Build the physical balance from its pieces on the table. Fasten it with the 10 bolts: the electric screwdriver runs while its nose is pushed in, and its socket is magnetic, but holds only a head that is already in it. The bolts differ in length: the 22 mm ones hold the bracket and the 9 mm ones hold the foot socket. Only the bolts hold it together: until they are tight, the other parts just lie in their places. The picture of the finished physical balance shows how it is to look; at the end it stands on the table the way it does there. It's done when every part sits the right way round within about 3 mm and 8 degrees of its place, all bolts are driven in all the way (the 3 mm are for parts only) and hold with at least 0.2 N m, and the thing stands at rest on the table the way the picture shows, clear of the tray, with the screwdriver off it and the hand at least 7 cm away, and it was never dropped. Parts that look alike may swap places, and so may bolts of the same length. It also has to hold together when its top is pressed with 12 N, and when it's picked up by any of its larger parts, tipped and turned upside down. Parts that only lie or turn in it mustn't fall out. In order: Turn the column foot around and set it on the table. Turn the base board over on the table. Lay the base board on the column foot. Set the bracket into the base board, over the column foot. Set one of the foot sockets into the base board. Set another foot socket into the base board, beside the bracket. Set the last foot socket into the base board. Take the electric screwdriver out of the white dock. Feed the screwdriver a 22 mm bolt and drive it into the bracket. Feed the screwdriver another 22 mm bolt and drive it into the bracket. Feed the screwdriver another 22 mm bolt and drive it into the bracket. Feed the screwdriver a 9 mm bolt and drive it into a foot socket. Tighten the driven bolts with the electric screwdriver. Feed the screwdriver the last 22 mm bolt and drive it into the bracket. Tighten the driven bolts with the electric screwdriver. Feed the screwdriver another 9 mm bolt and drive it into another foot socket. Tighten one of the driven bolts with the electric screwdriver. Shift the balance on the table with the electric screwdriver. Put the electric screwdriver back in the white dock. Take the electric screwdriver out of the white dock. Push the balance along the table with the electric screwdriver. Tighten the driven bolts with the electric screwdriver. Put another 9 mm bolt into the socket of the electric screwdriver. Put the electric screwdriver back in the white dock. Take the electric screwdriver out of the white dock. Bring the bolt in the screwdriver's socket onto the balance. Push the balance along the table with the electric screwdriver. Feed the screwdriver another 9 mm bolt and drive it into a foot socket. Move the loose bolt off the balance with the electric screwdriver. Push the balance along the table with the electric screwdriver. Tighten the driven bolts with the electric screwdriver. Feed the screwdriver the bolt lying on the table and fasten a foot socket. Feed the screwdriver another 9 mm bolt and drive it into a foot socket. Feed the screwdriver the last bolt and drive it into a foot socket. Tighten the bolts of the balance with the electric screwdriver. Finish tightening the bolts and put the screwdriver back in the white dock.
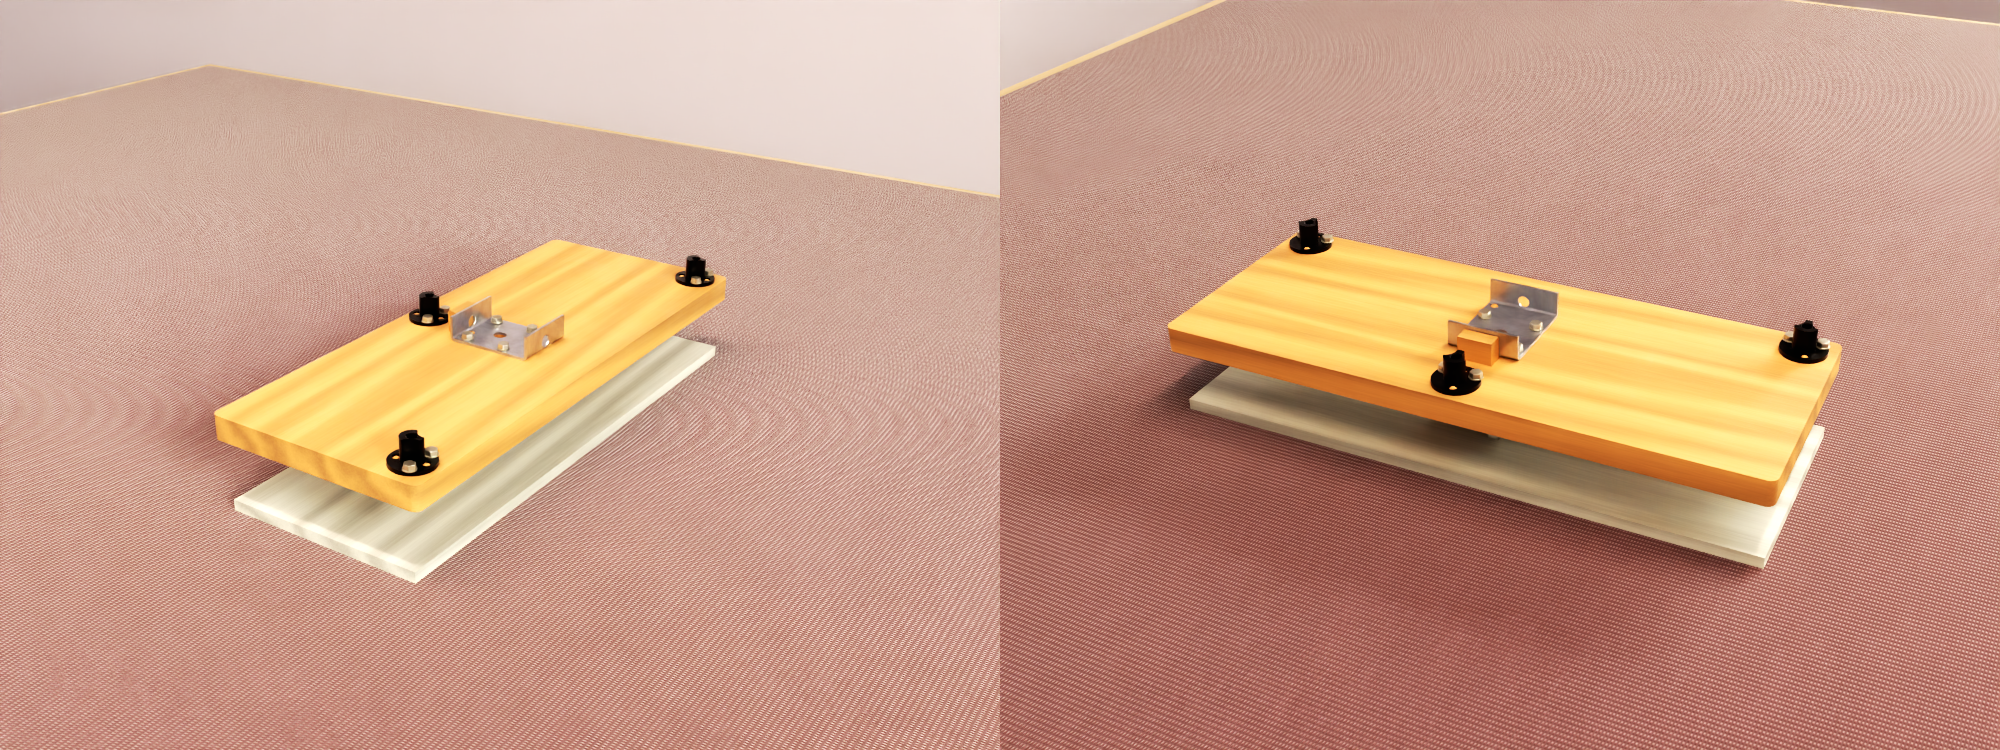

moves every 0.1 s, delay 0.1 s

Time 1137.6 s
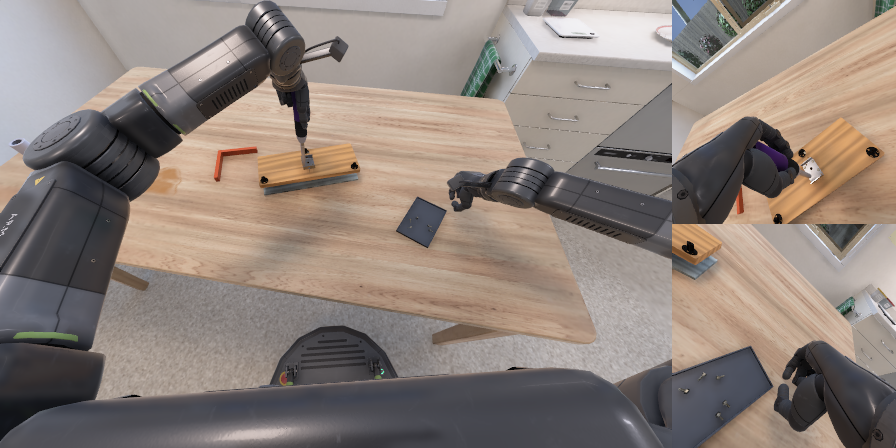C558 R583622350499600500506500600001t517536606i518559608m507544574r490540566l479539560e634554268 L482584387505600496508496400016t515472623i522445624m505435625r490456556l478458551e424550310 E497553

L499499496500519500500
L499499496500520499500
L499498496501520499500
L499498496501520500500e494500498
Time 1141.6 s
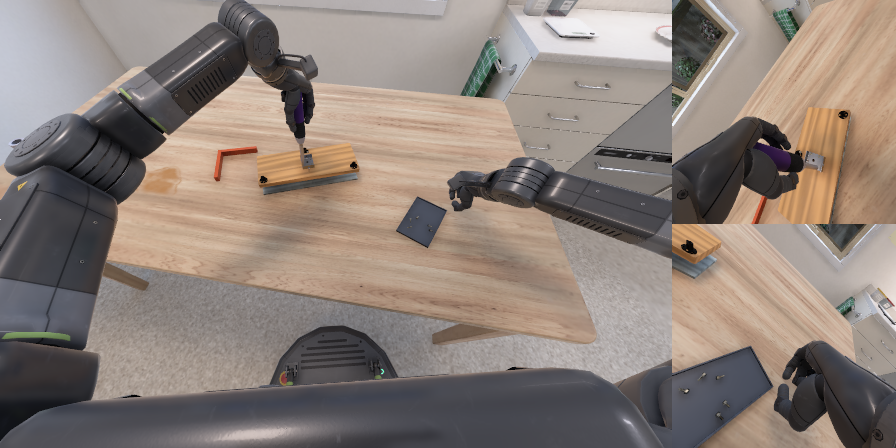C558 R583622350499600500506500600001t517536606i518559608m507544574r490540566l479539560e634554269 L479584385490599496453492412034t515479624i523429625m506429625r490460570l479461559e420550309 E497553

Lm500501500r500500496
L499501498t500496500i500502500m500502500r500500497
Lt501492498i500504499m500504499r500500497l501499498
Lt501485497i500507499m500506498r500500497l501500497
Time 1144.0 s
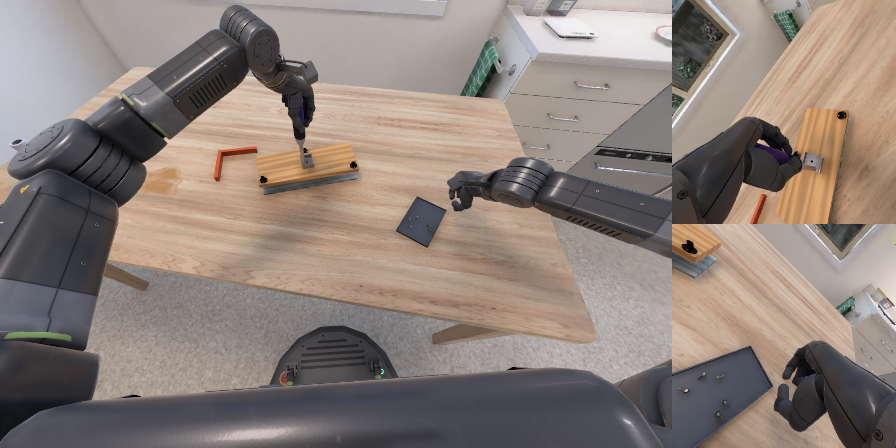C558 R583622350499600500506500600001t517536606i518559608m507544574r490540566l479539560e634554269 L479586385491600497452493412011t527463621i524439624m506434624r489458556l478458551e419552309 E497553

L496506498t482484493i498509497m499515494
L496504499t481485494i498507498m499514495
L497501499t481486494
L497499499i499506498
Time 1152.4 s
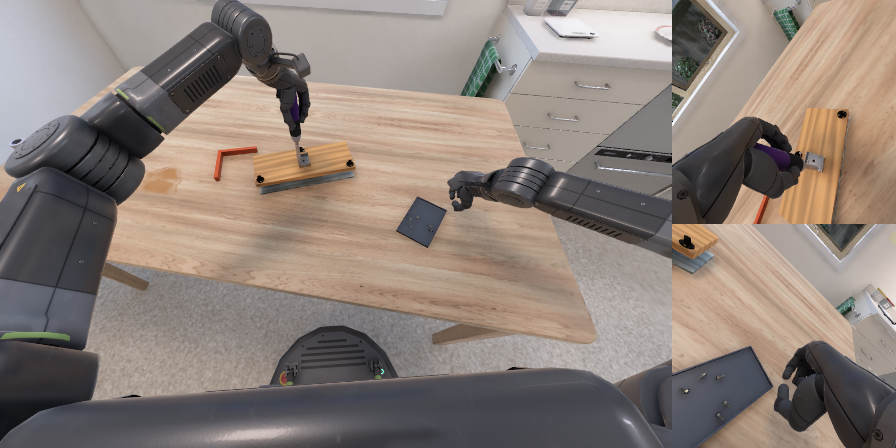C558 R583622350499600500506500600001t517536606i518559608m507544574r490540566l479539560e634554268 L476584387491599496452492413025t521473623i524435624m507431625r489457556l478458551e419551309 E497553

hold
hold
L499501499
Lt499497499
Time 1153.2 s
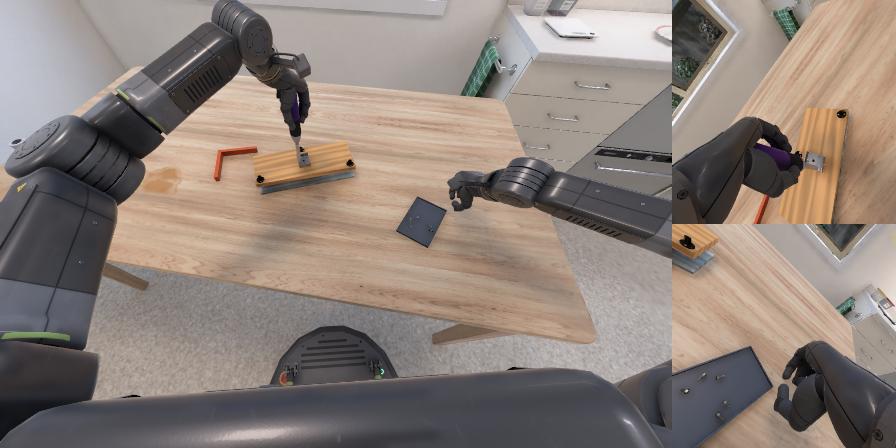C558 R583622350499600500506500600001t517536606i518559608m507544574r490540566l479539560e634554269 L476584387491599496452492413024t521472623i524435624m507431625r489456556l478458551e419551309 E497553

Lt494504501
Lt497499500i500500501m499500500
L499501498t501488498i499505499m499504498r501500500l500499500
Lt503478494i499510497m499508496r500500497l500500497
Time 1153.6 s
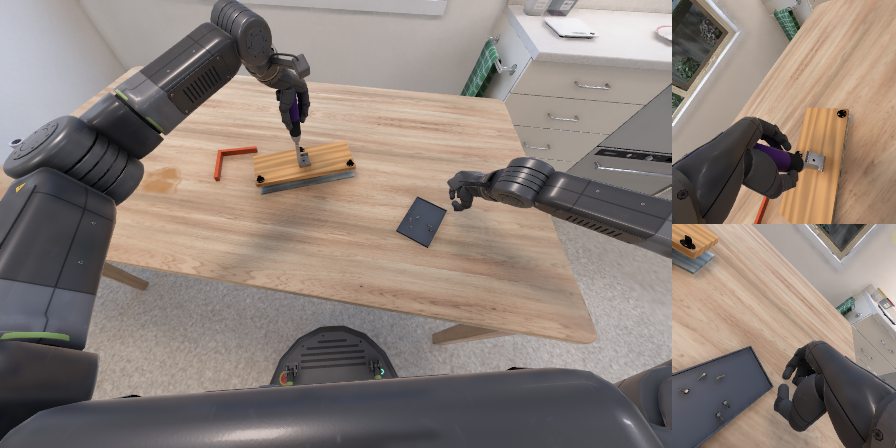C558 R583622350499600500506500600001t517536606i518559608m507544574r490540566l479539560e634554268 L476584387491599496452492412029t516476624i524431625m506432626r490460565l479461559e419551309 E497553

Lt503476492i499511496m500511495l501500497
Li499509498m500511496r500500497l501499497
Lr500500497l501499497
hold
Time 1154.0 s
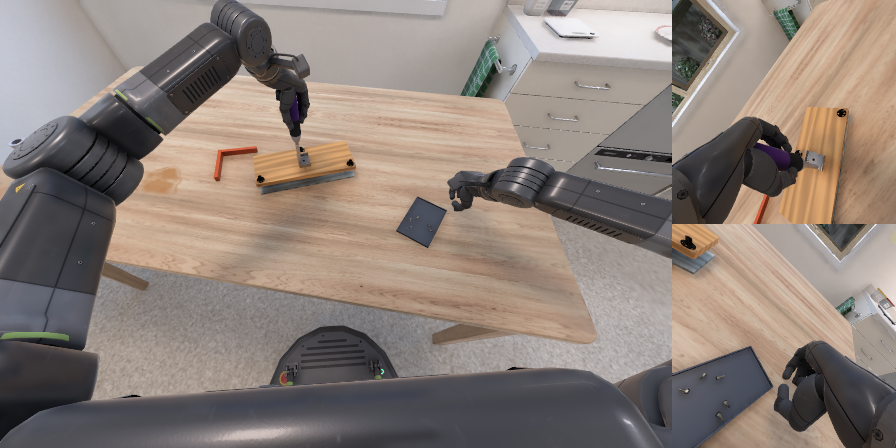C558 R583622350499600500506500600001t517536606i518559608m507544574r490540566l479539560e634554268 L476584387490599496452492412022t517472623i524435624m506433625r490460563l479461556e419551309 E497553

Lt503478493r500500497l500500498e508520501
L498500498500500498500l500500498
L495501497501500496500r500499497l500500498
L491500497502500494500l500499498
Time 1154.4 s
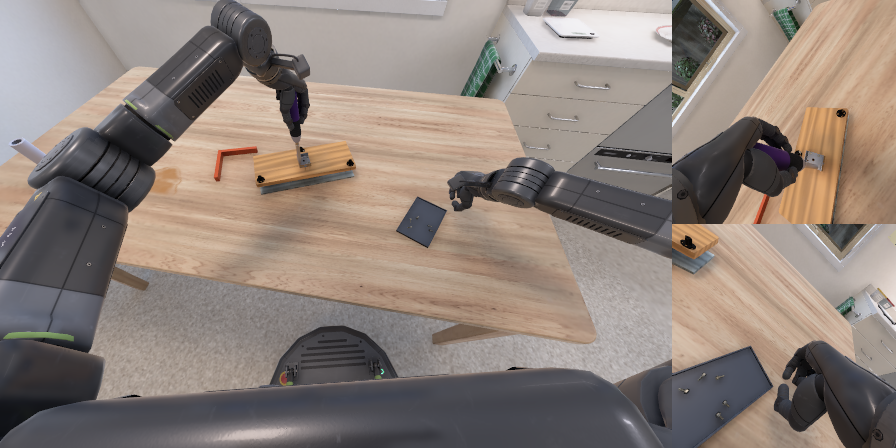C558 R584622350499600500506500600001t517536606i518559608m507544574r490540566l479539560e634554269 L475584387491600496452492412022t517472624i524435625m506433625r490460560l479460553e419556309 E497553

L487500496502500491500r500499497
L485500496502500490500l500499499
L484501496502500489500r500499498
L484502496502500489500i498509497l500499499
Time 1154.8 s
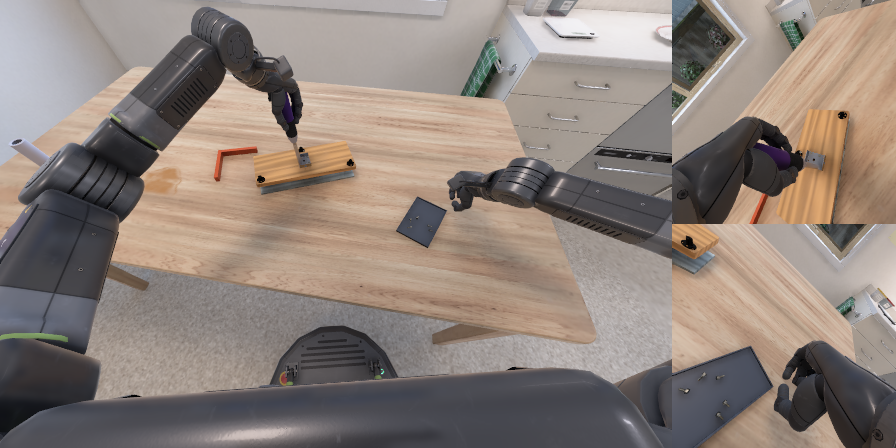C558 R583622350499600500506500600001t517536606i518559608m507544574r490540566l479539560e634554268 L471585386502600499452500412022t518471624i524435625m506433625r490459558l479459551e412561305 E497553

L484503495502500489500t503478492
L484504495503500489500r500499499
L485504495503500489500
L485504495502500489500r500499499
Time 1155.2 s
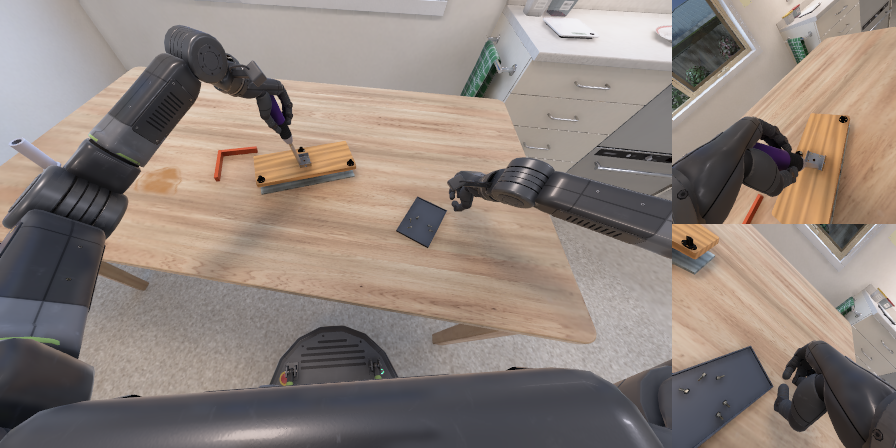C558 R583622350499600500506500600001t517536606i518559608m507544574r490540566l479539560e635554268 L466585384515599502452509413022t518471624i523435625m506433625r490458557l478458551e406565301 E497553

L485504496502500489500
L487503496502500491500r500499499
L492498497t502479493
L496493497500500498500
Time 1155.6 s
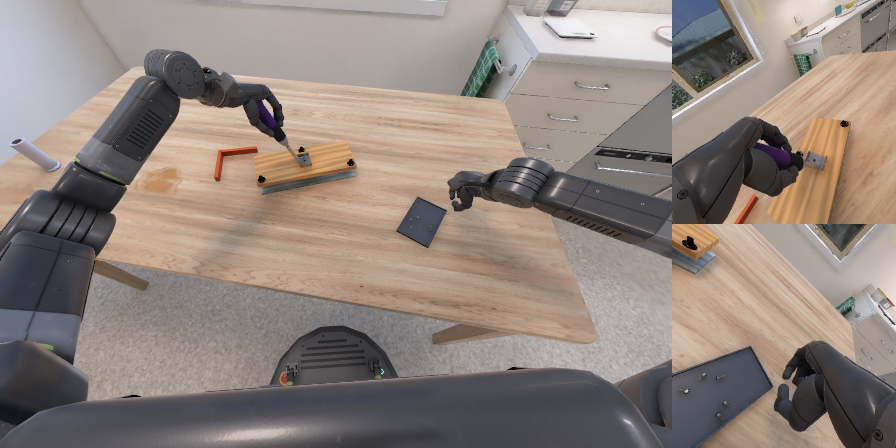C558 R584622350499600500506500600001t517536606i518559608m507544574r490540566l479539560e635554269 L461587383529596505454519413022t519471623i523435625m506433625r490458557l478458551e400570295 E497553

L498486498500500499500
L498482498
L498482498
L498486498
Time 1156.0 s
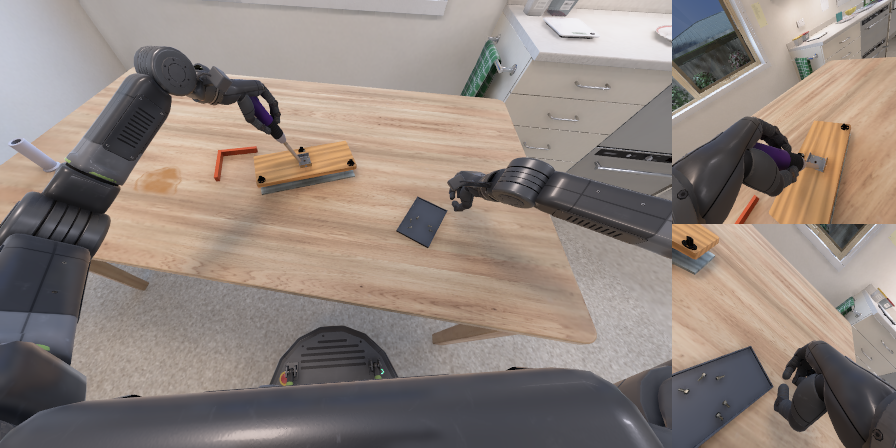C558 R584622350499600500506500600001t517536606i518559608m507544574r490540566l479539560e635554268 L461583383531595506455520413022t519471624i523435625m506433625r490458557l478458551e399569294 E497553

L499491499
hold
hold
hold
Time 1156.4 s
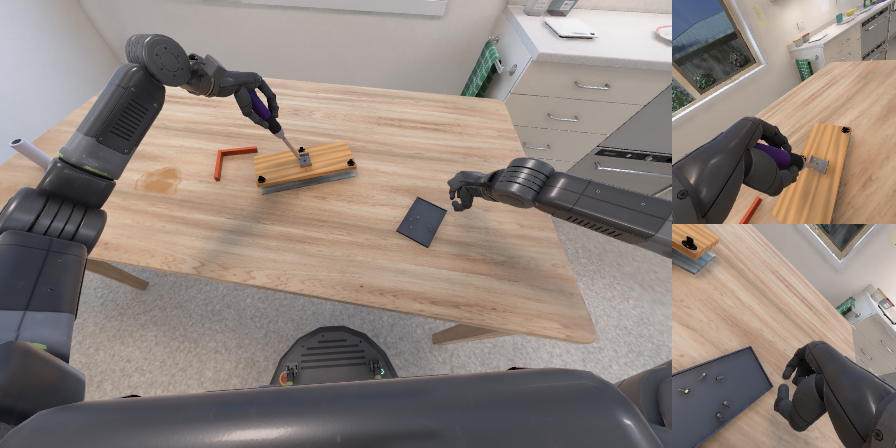C558 R584622350499600500506500600001t517536606i518559608m507544574r490540566l479539560e635554268 L460580383531595506455520413022t519471624i523435625m506433625r490458557l478458551e399568295 E497553

hold
hold
L500497499500499500500
L504497499499497502500
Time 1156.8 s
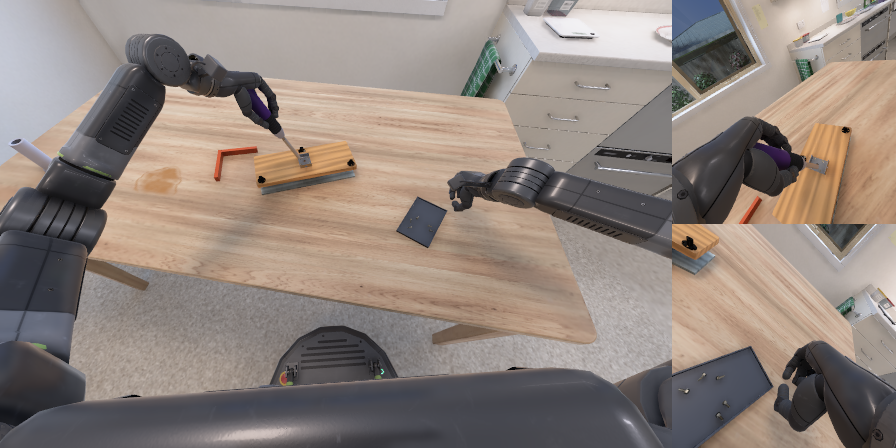C558 R584622350499600500506500600001t517536606i518559608m507544574r490540566l479539560e635554268 L460580382531595506455520413022t519471624i523435625m506433625r490458557l478458551e399568295 E497553

L509495501498494505500
L517494503497490508500
L524493506495486511500
L530493508494482514500
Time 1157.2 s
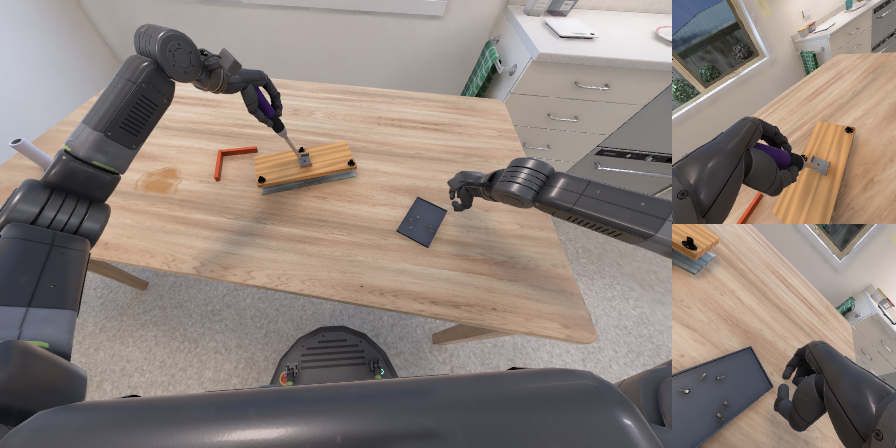C558 R584622350499600500506500600001t517536606i518559608m507544574r490540566l479539560e635554268 L465579384523597505463513408022t519471624i523435625m506433625r490458557l478458551e405563300 E497553

L532493509494480515500
L533495510494480515500e549471526
L529498510494482514500
L522500509496486511500
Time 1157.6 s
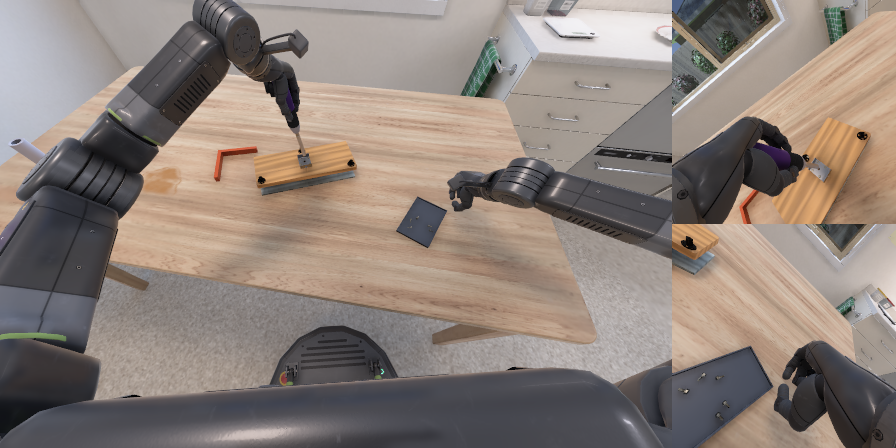C558 R584622350499600500506500600001t517536606i518559608m507544574r490540566l479539560e635554268 L476578387505600500484500401022t519471624i523435625m506433625r490458557l478458551e418556308 E497553

L514502507497490507500
L505503504499495504500
L501502501
L499500499t501479492
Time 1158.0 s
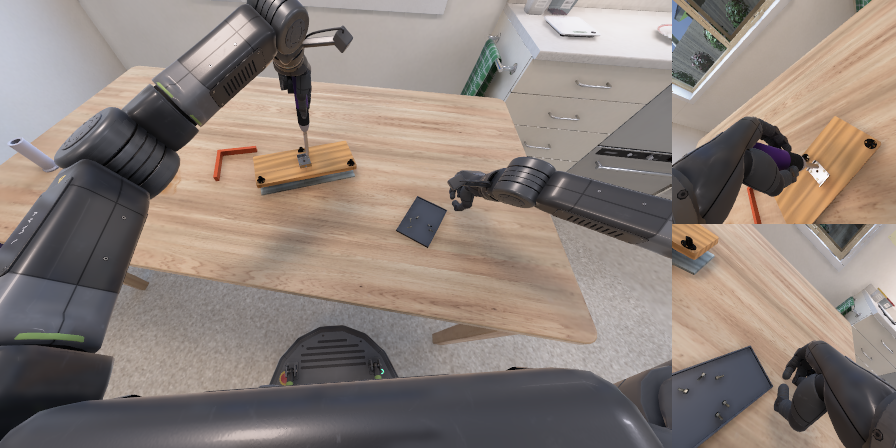C558 R579630344499600500506500600001t517536606i518559608m507544574r490540566l479539560e630563262 L478588385493600495500495400022t519471624i523435625m506433625r490458557l478458551e427558307 E497553

L499499498500500500500
hold
hold
hold
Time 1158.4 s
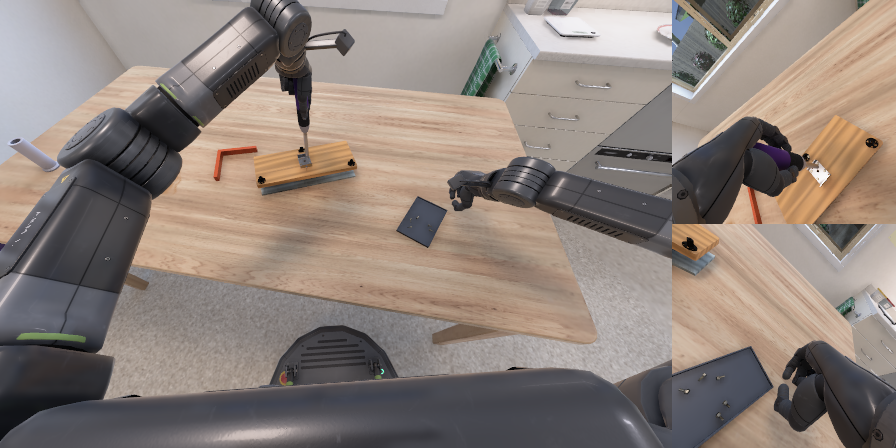C558 R579630344499600500506500600001t517536606i518559608m507544574r490540566l479539560e630563262 L478588385493600495500495400022t519471623i523435625m506433625r490458557l478458551e428559307 E497553

hold
hold
hold
hold
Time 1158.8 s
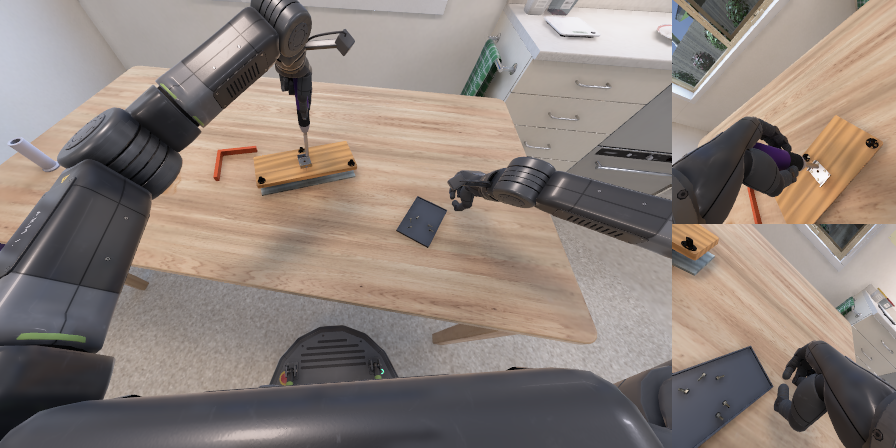C558 R579630344499600500506500600001t517536606i518559608m507544574r490540566l479539560e630563262 L478588385493600495500495400022t519471623i523435625m506433625r490458557l478458551e428559307 E497553

hold
hold
hold
hold
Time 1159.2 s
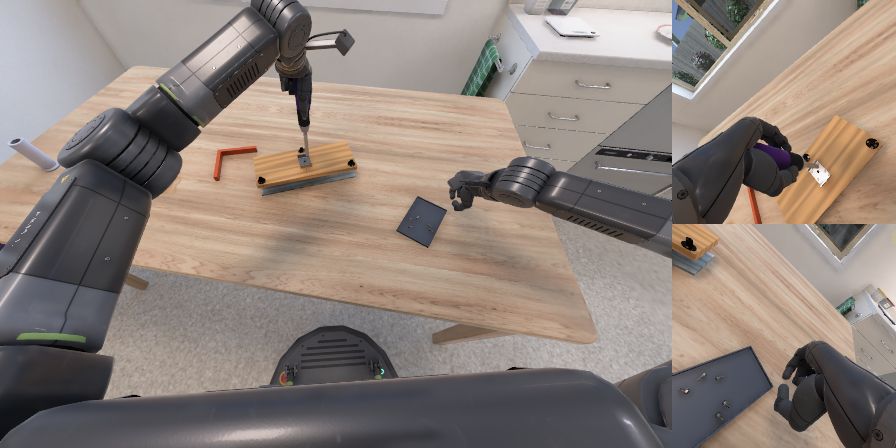C558 R579630344499600500506500600001t517536606i518559608m507544574r490540566l479539560e630563262 L478588385493600495500495400022t519471623i523435625m506433625r490458557l478458551e428559307 E497553

hold
hold
hold
hold
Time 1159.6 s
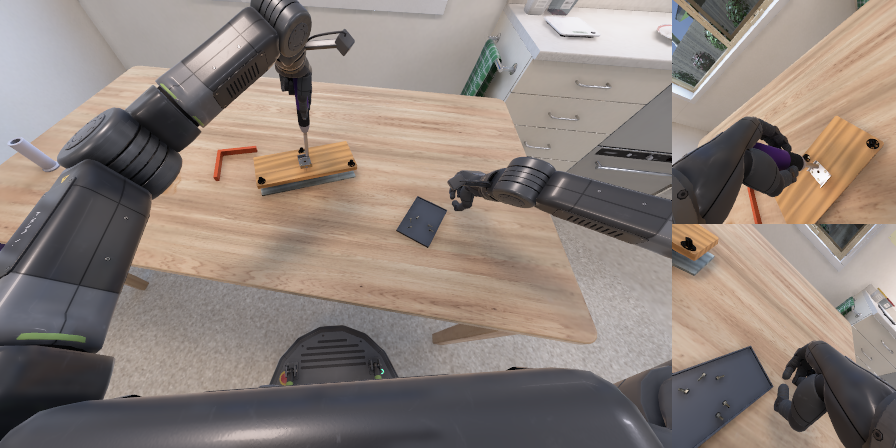C558 R579630344499600500506500600001t517536606i518559608m507544574r490540566l479539560e630563262 L478588385493600495500495400022t519471623i523435625m506433625r490458557l478458551e428559307 E497553

hold
hold
hold
hold
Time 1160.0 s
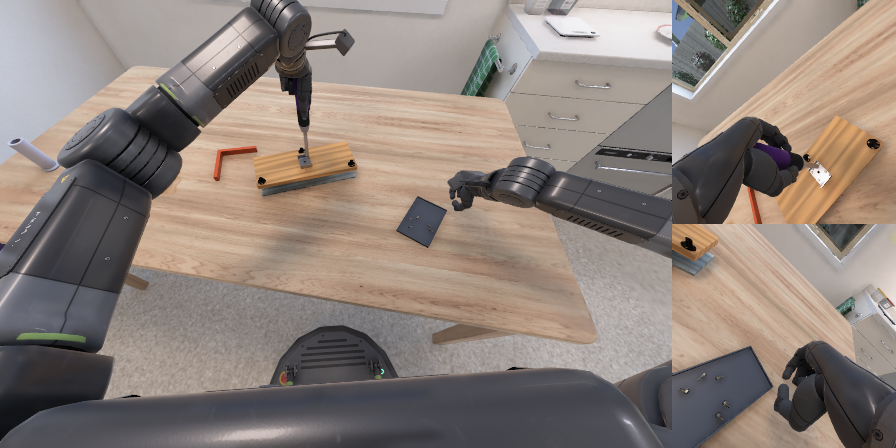C558 R579630344499600500506500600001t517536606i518559608m507544574r490540566l479539560e630563262 L478588385493600495500495400022t519471623i523435625m506433625r490458557l478458551e428559307 E497553

hold
hold
hold
Lt500479492
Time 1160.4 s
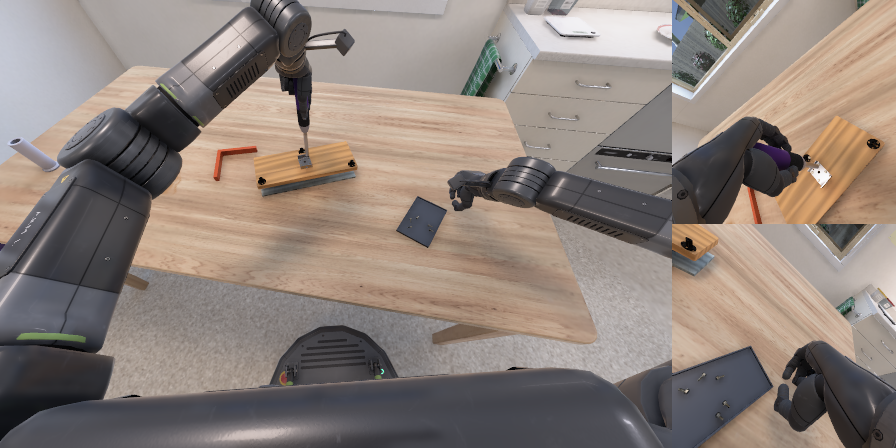C558 R579630344499600500506500600001t517536606i518559608m507544574r490540566l479539560e630563262 L478588385493600495500495400022t519471623i523435625m506433625r490458557l478458551e428559307 E497553

hold
hold
hold
hold
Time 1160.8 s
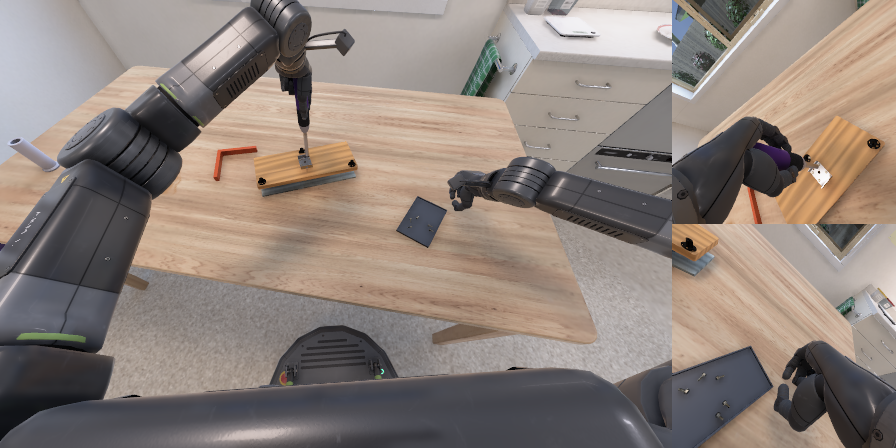C558 R579630344499600500506500600001t517536606i518559608m507544574r490540566l479539560e630563262 L478588385493600495500495400022t519471623i523435625m506433625r490458557l478458551e428559307 E497553

hold
hold
hold
hold
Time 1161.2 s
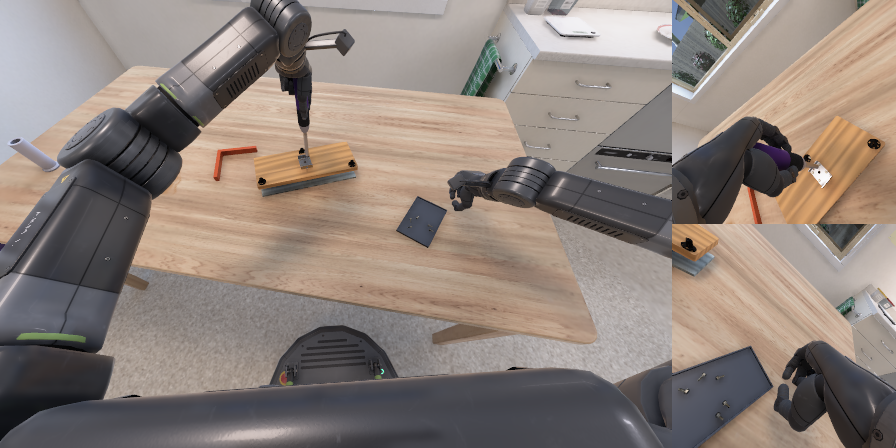C558 R579630344499600500506500600001t517536606i518559608m507544574r490540566l479539560e630563262 L478588385493600495500495400022t519471623i523435625m506433625r490458557l478458551e428559307 E497553

hold
L499498500
L500500501
L500502501
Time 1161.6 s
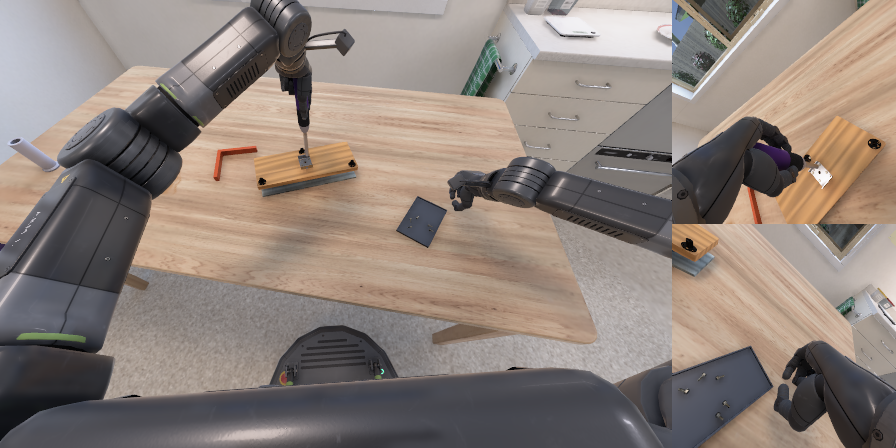C558 R579630344499600500506500600001t517536606i518559608m507544574r490540566l479539560e630563262 L478588385493600495500495400022t519471623i523435625m506433625r490458557l478458551e428559307 E497553

L500505501
L499506500
L499505499
L499503498
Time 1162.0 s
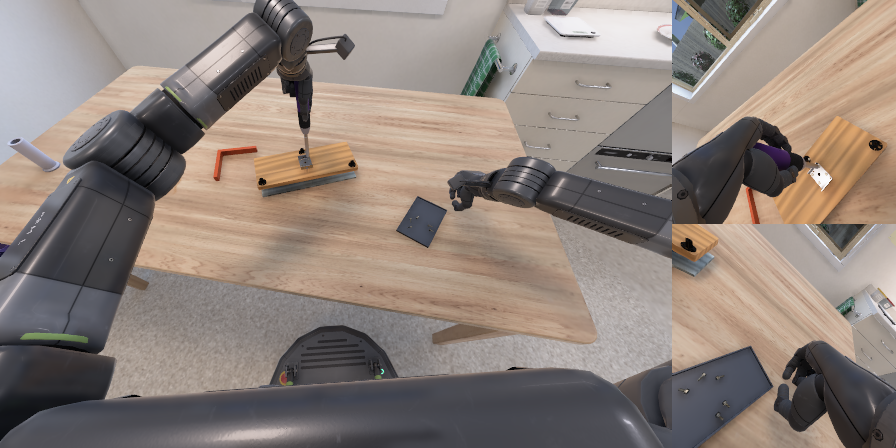C558 R579630344499600500506500600001t517536606i518559608m507544574r490540566l479539560e630563262 L478590386493600494500494400022t519471623i523435625m506433625r490458557l478458551e429560307 E497553

L499501498
hold
L499499499
hold
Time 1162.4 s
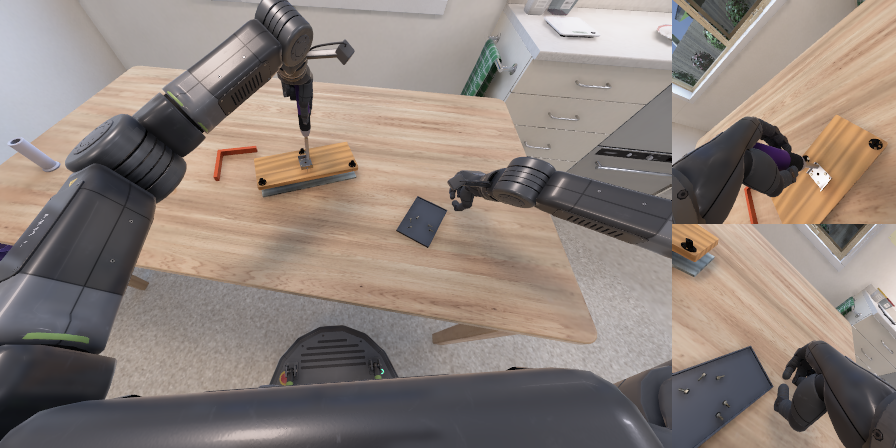C558 R579630344499600500506500600001t517536606i518559608m507544574r490540566l479539560e630563262 L478592385493600495500495400022t519471623i523435625m506433625r490458557l478458551e428561307 E497553

hold
hold
Lt501477492m500511496
L499502499t502472489i498512496m500514495
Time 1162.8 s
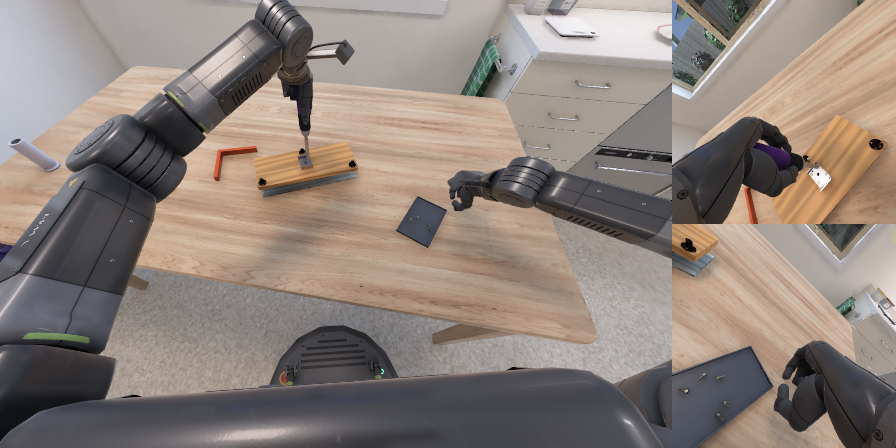C558 R579630344499600500506500600001t517536606i518559608m507544574r490540566l479539560e630563262 L478592386493600495500495400022t519471623i523435625m506433625r490458557l478458551e428561307 E497553

L499507498t502471488i498513496m500514494
L499510497
L498510497
L498509498i499513496
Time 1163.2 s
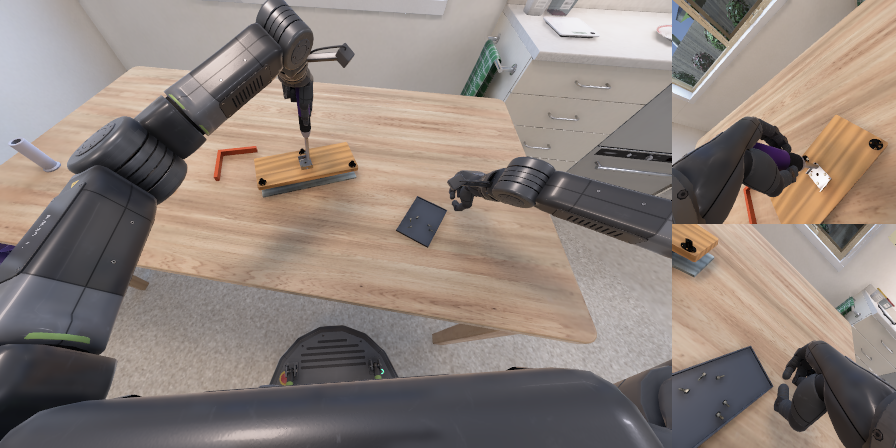C558 R579630344499600500506500600001t517536606i518559608m507544574r490540566l479539560e630563263 L478593386493600495500495400022t519471623i523435625m506433624r490458556l478458551e428562307 E497553

L497509498t501471488
hold
Lm500513495
hold
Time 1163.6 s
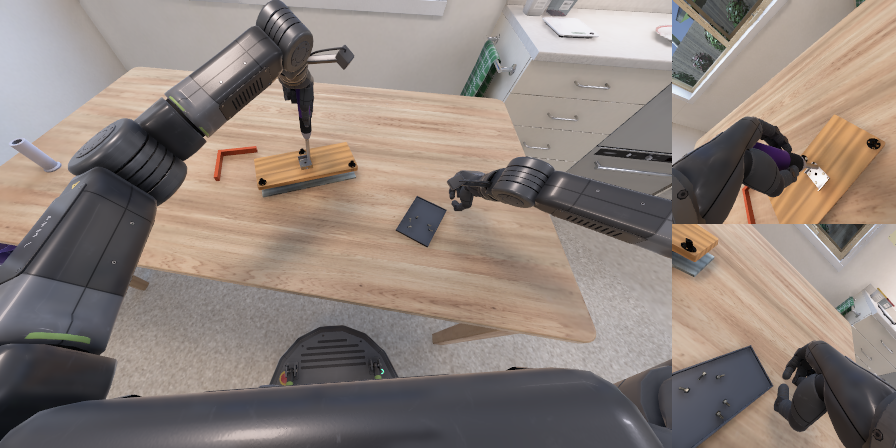C558 R579622348499600500505500600001t517536606i518559608m507544574r490540566l479539560e630556267 L477586388493600495500495400021t520471623i523435624m506433624r490458556l478458551e427555310 E497553

Lt497473489
L498508497t486485494i498513495m499514494
L498508496t484486495i498516495m499517494
L497509496t484486494i499515495
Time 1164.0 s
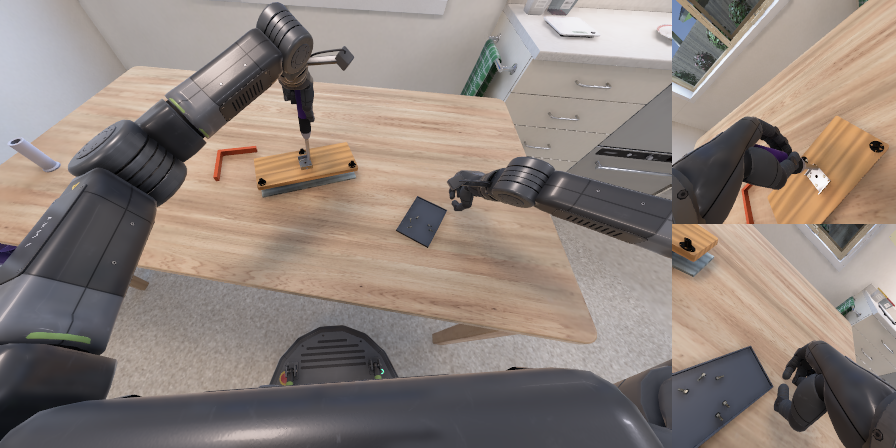C558 R579630344499600500506500600001t517536606i518559608m507544574r490540566l479539560e630563262 L479594386494600496500496400005t531456618i523438624m506435624r489458556l478458551e427563307 E497553

L496510497t483485494m500518493
L496511496
L496512496t482485493
Lt481485493i497512496
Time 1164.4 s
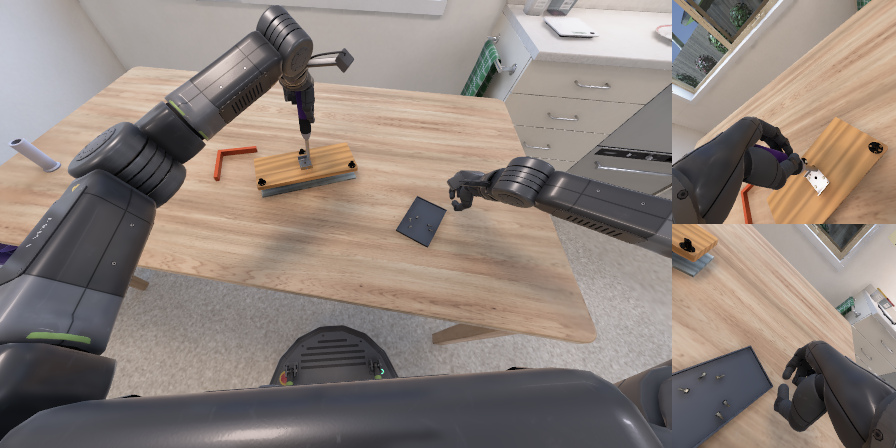C558 R579630344499600500506500600001t517536606i518559608m507544574r490540566l479539560e630563263 L479594386495600498499498400004t530457619i524440624m506436624r489457556l478458551e426563307 E497553

Lt490483493i497511496m499515494
Li498511496
hold
hold
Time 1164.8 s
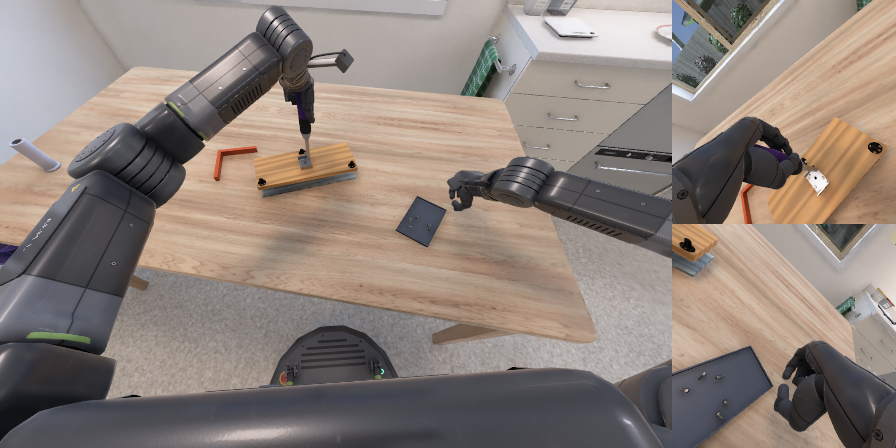C558 R579630344499600500506500600001t517536606i518559608m507544574r490540566l479539560e630563263 L479594386495600498499498400003t530457619i523440624m505436624r489458556l478458551e426563307 E497553

hold
hold
L496511497t489486494i498510496m501514494e510517499
L496507497t489488495m501513495
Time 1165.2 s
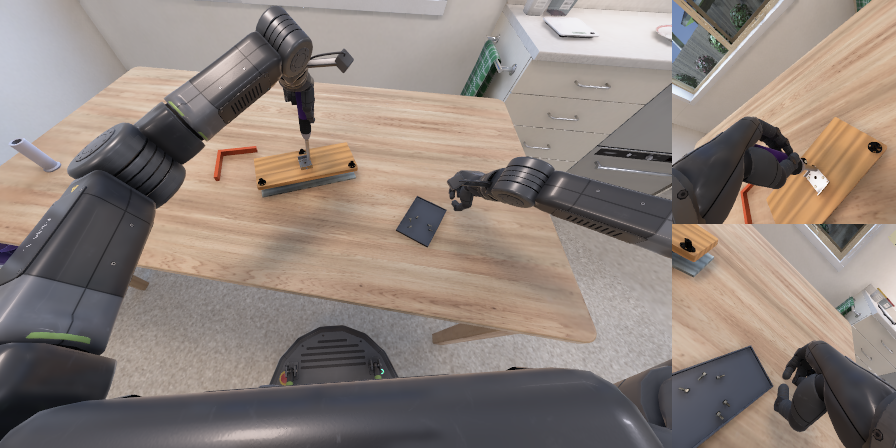C558 R579630344499600500506500600001t517536606i518559608m507544574r490540566l479539560e630563263 L479594386495600498499498400003t530456619i524440624m505436624r489458556l478458551e426563307 E497553

L496504496t489489496i498509497
L496501496i498509497m500513495
L496500496t488490496
L496501497i498509497m500512495
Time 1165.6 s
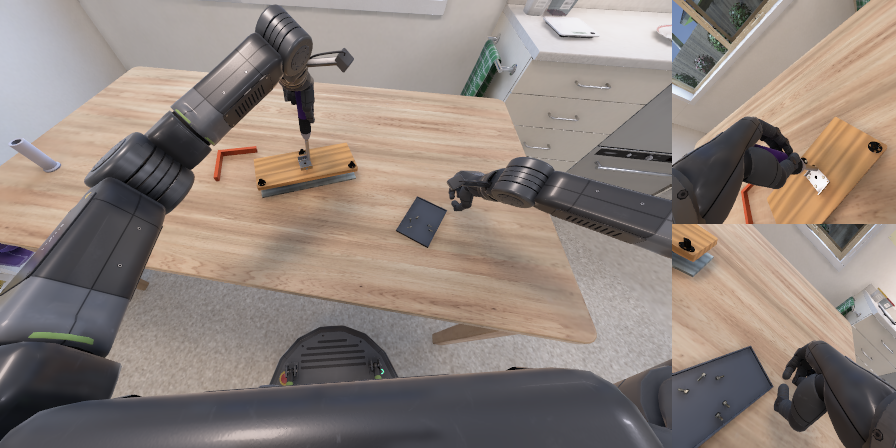C558 R579630344499600500506500600001t517536606i518559608m507544574r490540566l479539560e630563263 L479593385495600497499497400004t531457619i524439624m506435625r489457556l478458551e428567306 E497553

hold
Lt488490496i498508497
Lm500512496
Lt488491497
